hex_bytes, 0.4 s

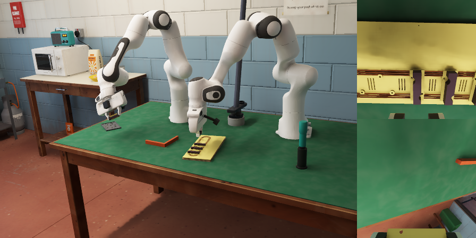R -401 586 1969, 21 84 -49, 84 -42 -36, 59. L 63 646 1765, 0 100 0, -33 0 -94, 24. Camera 729, -2 30 95, 100 7 0

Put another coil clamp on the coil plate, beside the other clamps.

81EB248BE61F62C58B64463A85F6AE92D73F647A4F
